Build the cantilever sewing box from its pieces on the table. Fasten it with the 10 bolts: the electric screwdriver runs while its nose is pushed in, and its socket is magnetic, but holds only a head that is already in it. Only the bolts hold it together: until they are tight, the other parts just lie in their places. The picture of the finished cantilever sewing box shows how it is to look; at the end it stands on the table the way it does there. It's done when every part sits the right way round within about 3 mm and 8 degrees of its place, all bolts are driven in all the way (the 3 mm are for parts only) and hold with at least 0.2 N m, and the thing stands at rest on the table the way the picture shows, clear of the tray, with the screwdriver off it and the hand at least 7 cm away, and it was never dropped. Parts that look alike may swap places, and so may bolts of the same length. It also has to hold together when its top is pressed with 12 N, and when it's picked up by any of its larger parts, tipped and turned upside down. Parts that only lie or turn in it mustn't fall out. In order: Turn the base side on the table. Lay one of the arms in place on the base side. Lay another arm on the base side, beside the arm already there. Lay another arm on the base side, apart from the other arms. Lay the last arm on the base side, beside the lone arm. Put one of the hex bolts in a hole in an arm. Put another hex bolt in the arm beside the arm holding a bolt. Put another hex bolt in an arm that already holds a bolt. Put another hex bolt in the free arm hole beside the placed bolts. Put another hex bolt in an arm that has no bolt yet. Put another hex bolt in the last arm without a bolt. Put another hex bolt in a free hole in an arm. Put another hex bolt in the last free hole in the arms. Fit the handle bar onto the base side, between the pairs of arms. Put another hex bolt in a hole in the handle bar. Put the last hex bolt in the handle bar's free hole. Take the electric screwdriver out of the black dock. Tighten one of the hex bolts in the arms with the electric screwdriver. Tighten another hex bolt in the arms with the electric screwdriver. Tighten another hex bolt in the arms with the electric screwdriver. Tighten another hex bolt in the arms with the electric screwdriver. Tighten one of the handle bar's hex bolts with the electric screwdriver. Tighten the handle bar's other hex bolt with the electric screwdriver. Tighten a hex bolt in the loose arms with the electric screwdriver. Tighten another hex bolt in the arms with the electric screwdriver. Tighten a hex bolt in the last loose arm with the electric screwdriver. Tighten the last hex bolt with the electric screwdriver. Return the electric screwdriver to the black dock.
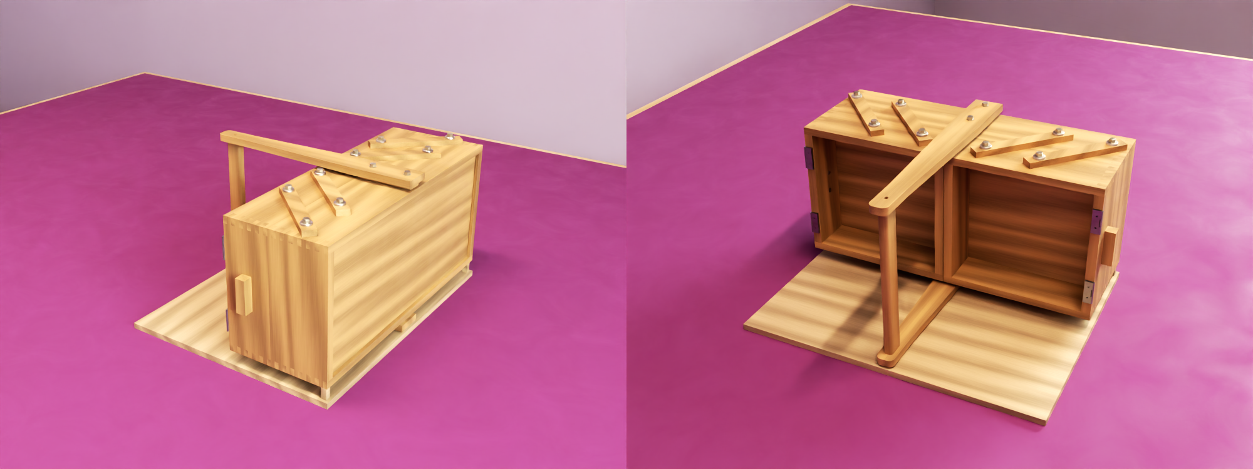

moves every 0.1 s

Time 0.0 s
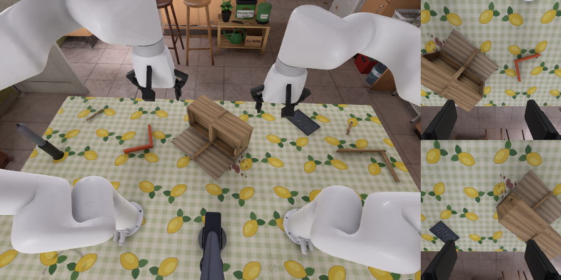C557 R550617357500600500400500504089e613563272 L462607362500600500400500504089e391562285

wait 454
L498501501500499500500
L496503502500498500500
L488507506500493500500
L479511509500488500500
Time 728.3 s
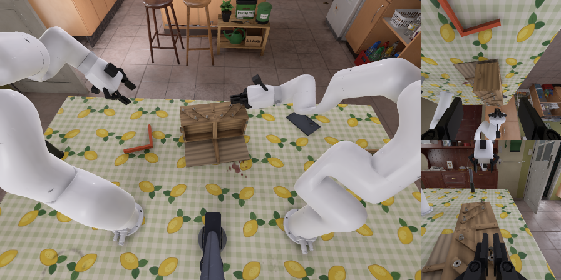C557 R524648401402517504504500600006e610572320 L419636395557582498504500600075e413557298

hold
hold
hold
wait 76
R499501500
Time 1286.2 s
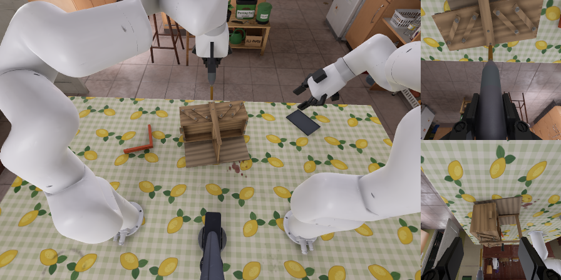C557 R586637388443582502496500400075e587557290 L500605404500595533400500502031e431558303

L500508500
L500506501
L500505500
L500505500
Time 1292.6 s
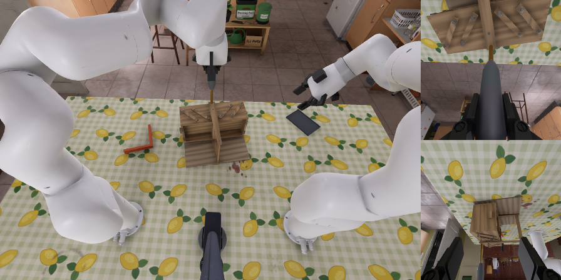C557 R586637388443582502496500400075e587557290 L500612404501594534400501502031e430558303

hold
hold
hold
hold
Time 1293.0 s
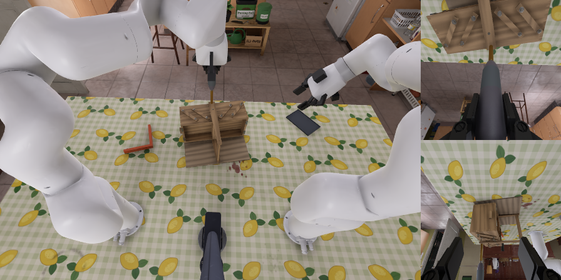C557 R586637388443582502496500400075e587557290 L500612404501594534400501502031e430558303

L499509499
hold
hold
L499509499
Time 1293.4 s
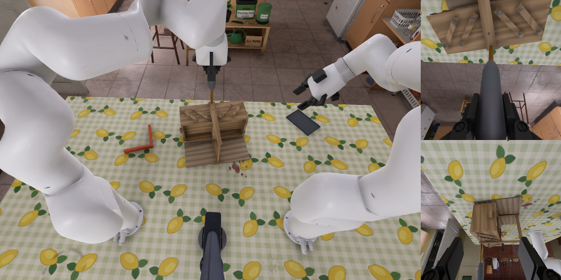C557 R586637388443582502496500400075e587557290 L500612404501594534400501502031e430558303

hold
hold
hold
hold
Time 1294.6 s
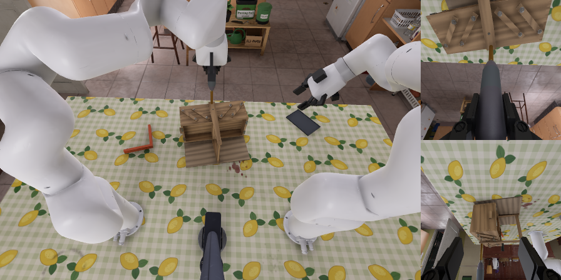C557 R586637388443582502496500400075e587557290 L500612404501594534400501501031e430558303

hold
hold
hold
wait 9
L499506499
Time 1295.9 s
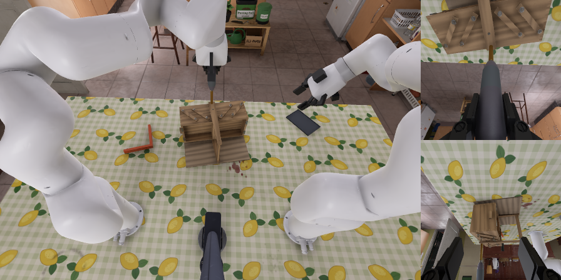C557 R586637388443582502496500400075e587557290 L500612404501594534400501502031e430558303

L500500500
L500494501
L500489500
L500482499
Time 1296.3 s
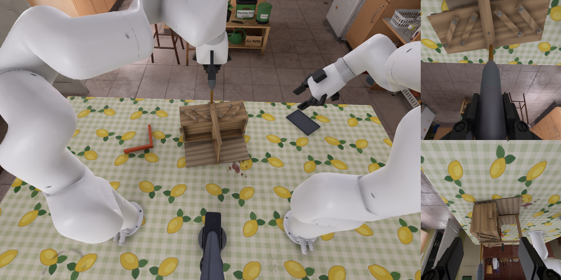C557 R586637388443582502496500400075e587557290 L501611404501594533400500502031e430558303

L503479496
L507486490
L512492482
L515492477500500500500
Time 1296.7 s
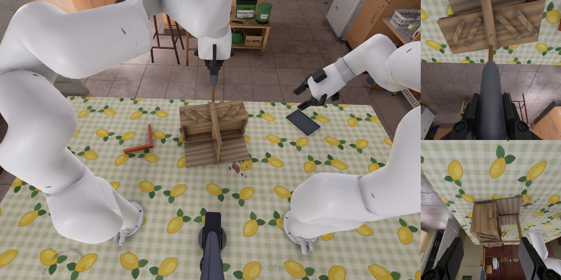C557 R586637388443582502496500400075e587557290 L502605401500595532400499502031e430558302

L515496474499500500500
L514499474
L512499478
L508499485
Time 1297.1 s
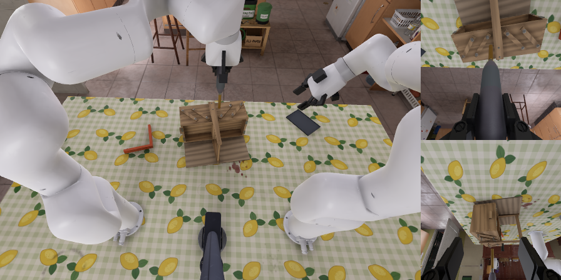C557 R586637388443582502496500400075e587557290 L509604390500595532400500502031e429558300

L506499491499500500500
L503498496
hold
hold
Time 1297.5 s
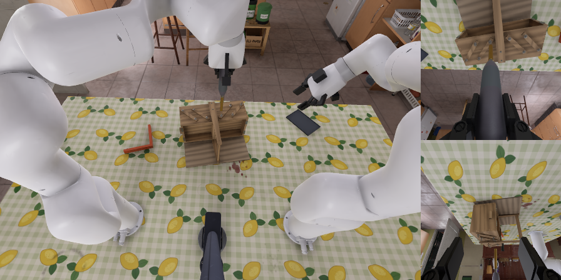C557 R586637388443582502496500400075e587557290 L510604387500595531400500502031e429558300

hold
L500499500
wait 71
L500501500
L501505500
L500509500
L500511500
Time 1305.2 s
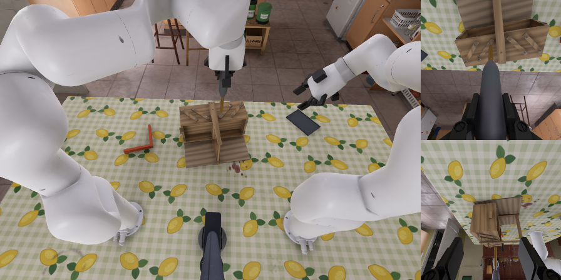C557 R586637388443582502496500400075e587557290 L511606387500595531400500502031e429558300

L499511500
L501508500
L501505500
L501504500
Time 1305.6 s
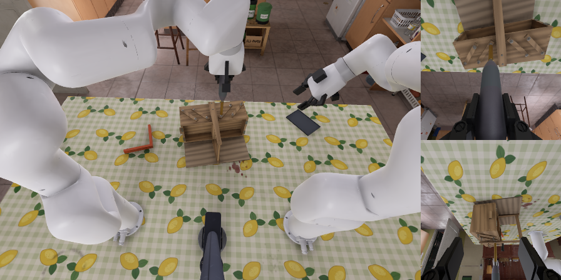C557 R586637388443582502496500400075e587557290 L511610388500595531400500502031e429557300

L500503500
L499502499
L499503499
L499503499
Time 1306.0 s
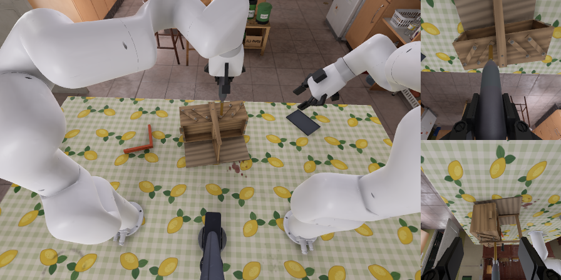C557 R586637388443582502496500400075e587557290 L511611387501595531400500502031e429557299

L500504499
L500506499
L500507498
L500508498
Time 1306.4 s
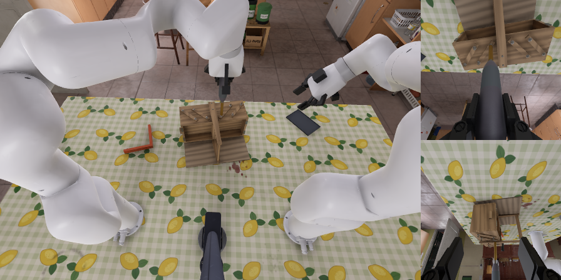C557 R586637388443582502496500400075e587557290 L511611387501595532400500502031e428557299

L500508499
L500508499
L499508499
hold
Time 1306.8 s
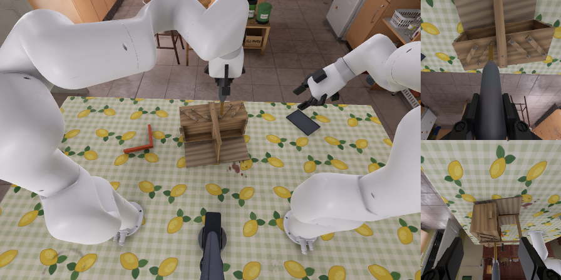C557 R586637388443582502496500400075e587557290 L511612387501595532400500502031e428557299

hold
hold
L499507500
hold
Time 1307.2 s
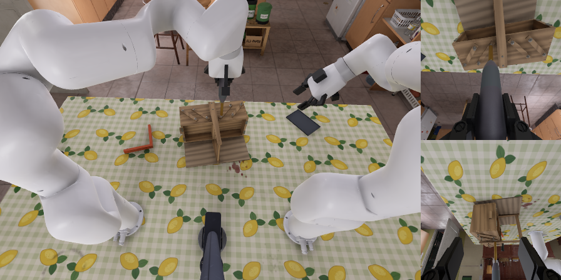C557 R586637388443582502496500400075e587557290 L511612387501595532400500502031e428557299

hold
hold
L499508499
hold
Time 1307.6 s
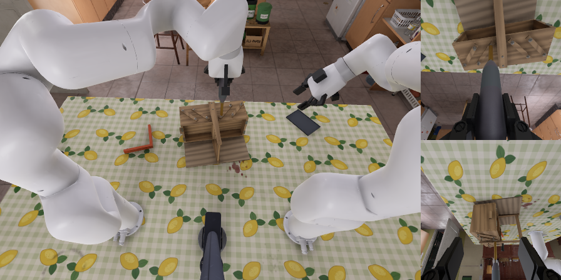C557 R586637388443582502496500400075e587557290 L511612387501595532400501502031e428557299

hold
hold
hold
L499508499
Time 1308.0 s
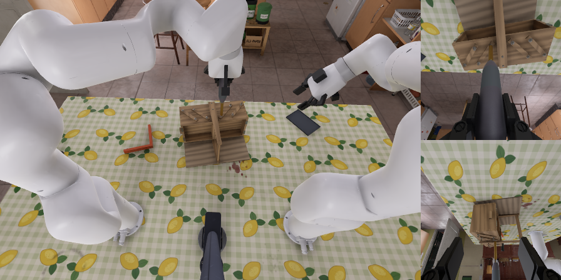C557 R586637388443582502496500400075e587557290 L510612387501595532400501502031e428557299

hold
hold
hold
hold
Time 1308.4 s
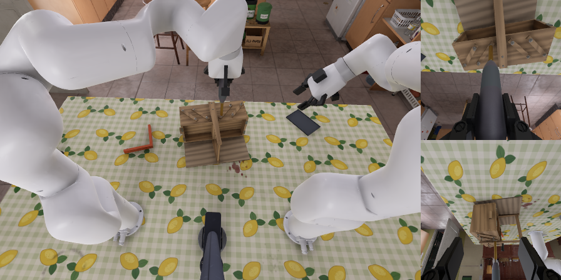C557 R586637388443582502496500400075e587557290 L510612387501595532400501502031e428557299

hold
hold
L500508500
hold
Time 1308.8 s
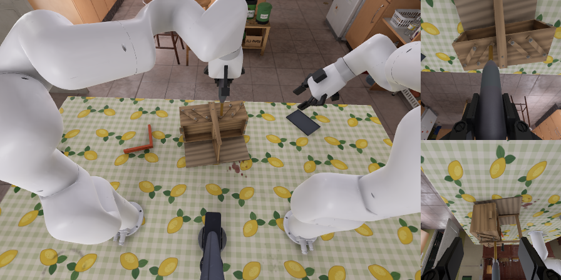C557 R586637388443582502496500400075e587557290 L510612387501595532400501502031e428557299

hold
hold
hold
hold
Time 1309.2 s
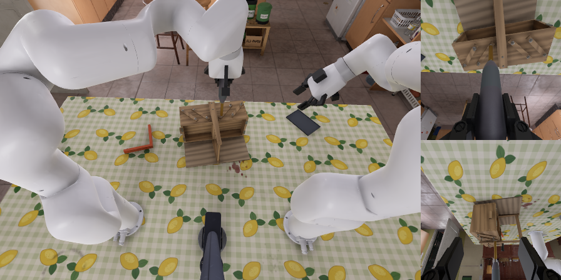C557 R586637388443582502496500400075e587557290 L511613387501595532400500502031e428557299

hold
hold
hold
L499507499
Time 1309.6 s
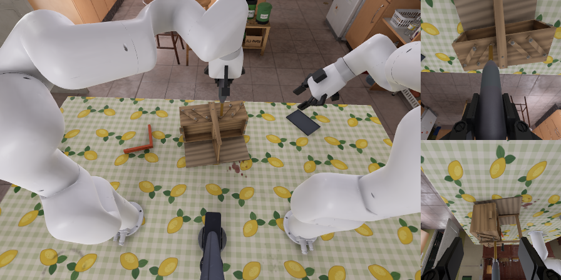C557 R586637388443582502496500400075e587557290 L511613387501595532400500502031e428557299

hold
hold
hold
L500507499
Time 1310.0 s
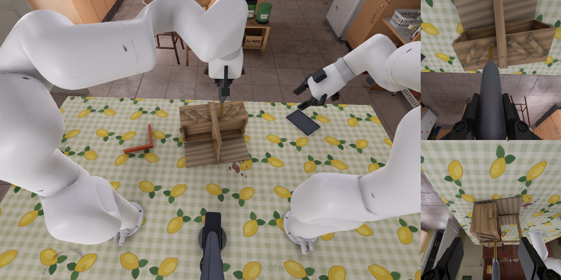C557 R586637388443582502496500400075e587557290 L511613387501595532400501502031e428557299

hold
hold
L499507499
L499508500
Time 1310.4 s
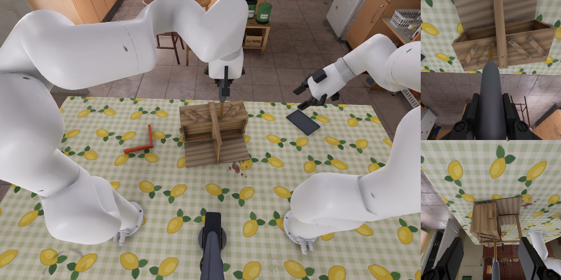C557 R586637388443582502496500400075e587557290 L511613387501595532400500502031e428557299

hold
hold
hold
L499508500
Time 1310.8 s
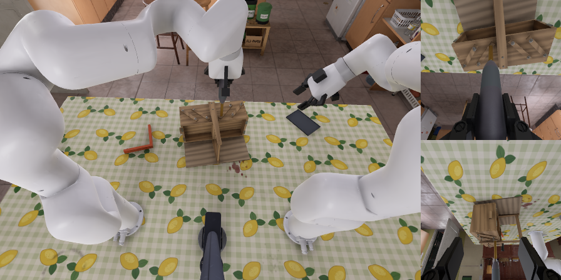C557 R586637388443582502496500400075e587557290 L511613387501595532400500502031e428557299

hold
hold
hold
hold
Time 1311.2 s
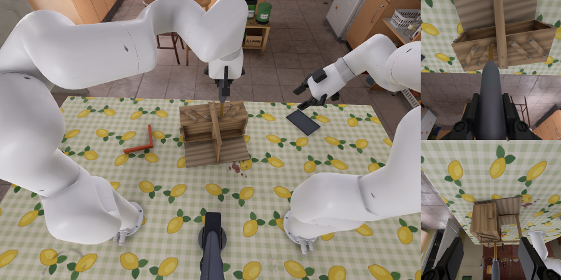C557 R586637388443582502496500400075e587557290 L511613387501595532400500502031e428557299

L500508500
hold
hold
hold
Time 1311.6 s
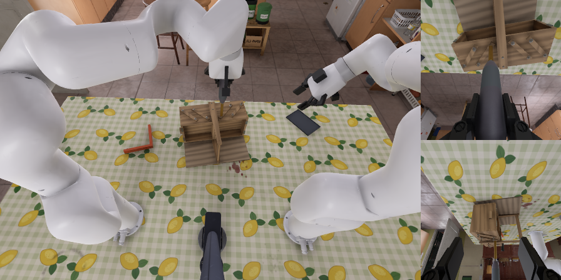C557 R586637388443582502496500400075e587557290 L511613387501595531400500502031e429557299

hold
hold
hold
hold
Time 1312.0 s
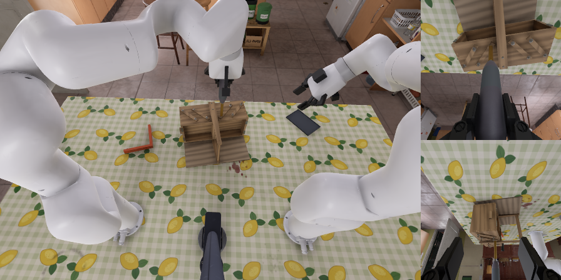C557 R586637388443582502496500400075e587557290 L511613387501595531400500502031e429557299

hold
hold
L500502501
L501495502
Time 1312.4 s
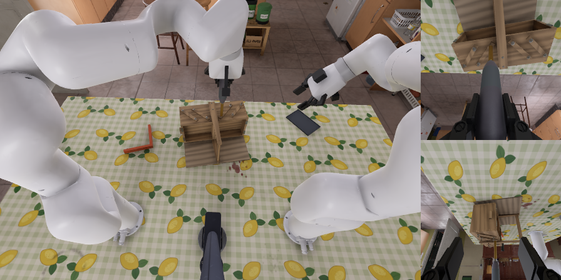C557 R586637388443582502496500400075e587557290 L511613388500595531400500502031e429557299

L501489502
L501483501
L501477500
L503483500
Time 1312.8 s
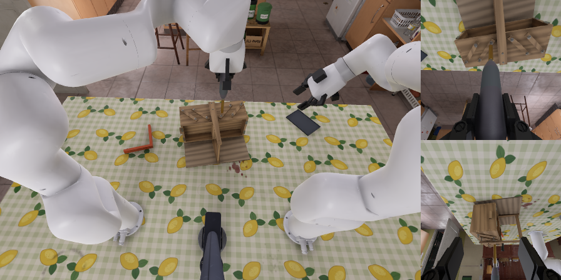C557 R586637388443582502496500400075e587557290 L511607388501595531400500502031e430558300

L508491500
L513493501501500500500
L518494500
L519497501
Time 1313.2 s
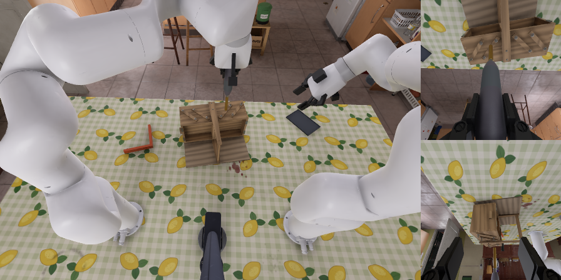C557 R586637388443582502496500400075e587557290 L516604388501595532400500502031e433558302

L518499501
L515499501501500500500
L510499501e509502500
L506500500
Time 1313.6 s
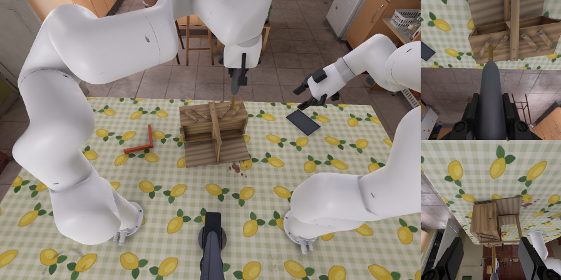C557 R586637388443582502496500400075e587557290 L522604388500595532400500502031e438560304

L502498501
L500499502
hold
hold
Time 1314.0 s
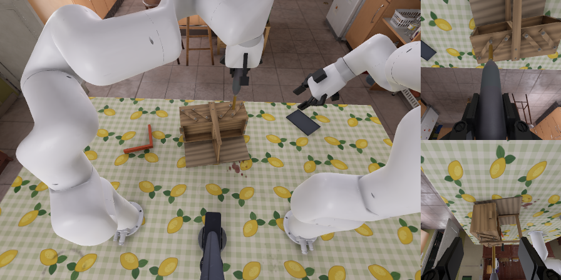C557 R586637388443582502496500400075e587557290 L523604389500595533400500502031e439560304

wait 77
L500501499
L500505499
L499509499
L499510499
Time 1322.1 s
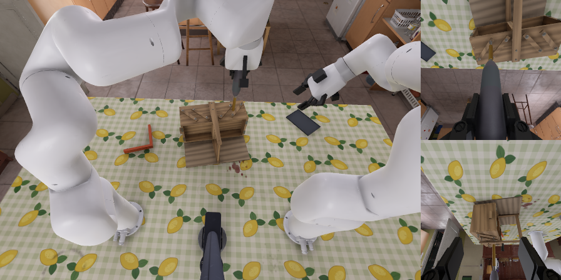C557 R586637388443582502496500400075e587557290 L523606389500595532400500502031e439560304

L499508500
L500506500
L500505499
L501503499
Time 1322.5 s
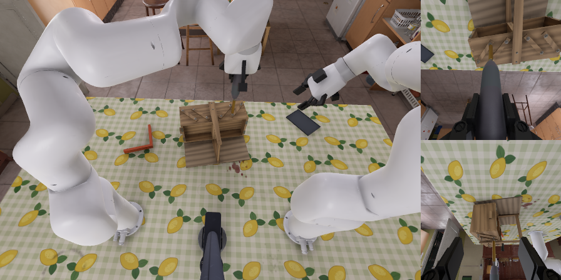C557 R586637388443582502496500400075e587557290 L523610388500595532400500502031e438560303

L501502499
L500502500
L500503499
L500504499
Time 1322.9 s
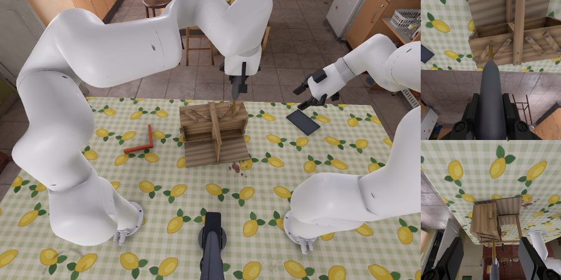C557 R586637388443582502496500400075e587557290 L523610388501594533400500502031e438560303

L500505499
L499505499
L500506499
L500507499
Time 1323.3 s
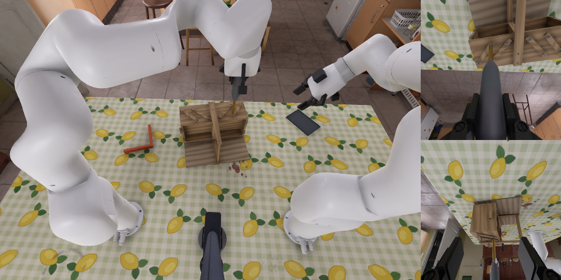C557 R586637388443582502496500400075e587557290 L523611388501594533400500502031e438560303

L500508499
L500508500
hold
L499508500
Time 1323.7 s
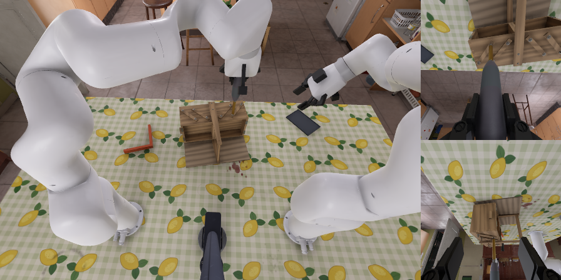C557 R586637388443582502496500400075e587557290 L523612388501594533400500502031e438560303

hold
hold
hold
L500507500
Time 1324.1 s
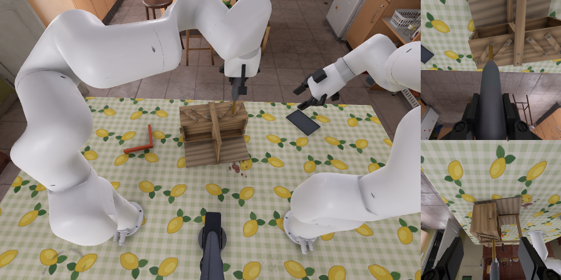C557 R586637388443582502496500400075e587557290 L523612388501594533400500502031e438560303

hold
hold
hold
hold
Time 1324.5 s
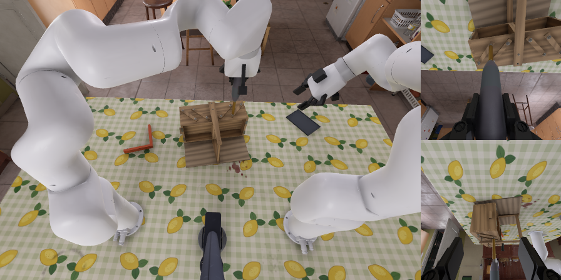C557 R586637388443582502496500400075e587557290 L523612388501594533400500502031e438560303

L499507499
L499508499
hold
hold
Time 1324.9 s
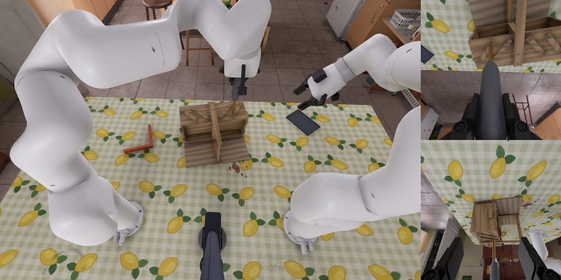C557 R586637388443582502496500400075e587557290 L523612388501594533400500502031e437560303

hold
hold
L500508500
hold
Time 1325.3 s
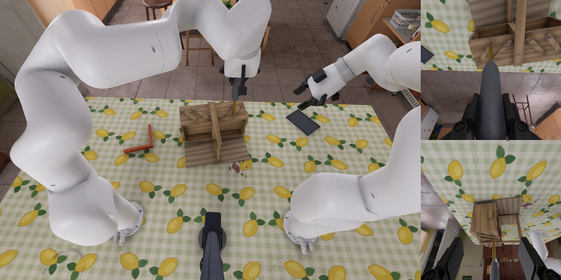C557 R586637388443582502496500400075e587557290 L523612388501594533400500502031e438560303

hold
hold
hold
L499508499
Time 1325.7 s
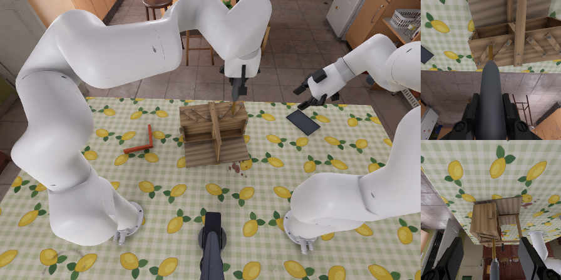C557 R586637388443582502496500400075e587557290 L523612388501594533400500502031e438560303

hold
hold
hold
hold
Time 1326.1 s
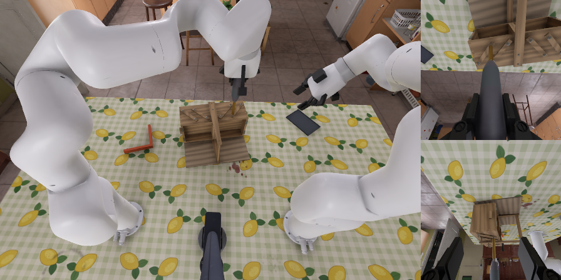C557 R586637388443582502496500400075e587557290 L523613388501594533400500502031e437560303

L500507500
hold
hold
hold
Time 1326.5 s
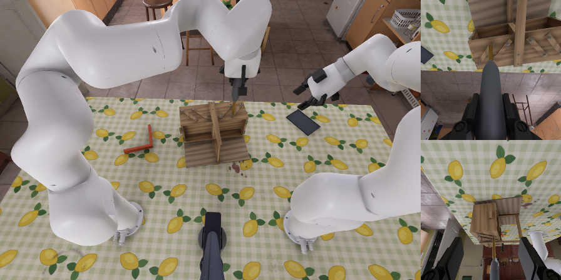C557 R586637388443582502496500400075e587557290 L523613388501594533400500502031e438560303

hold
hold
hold
hold
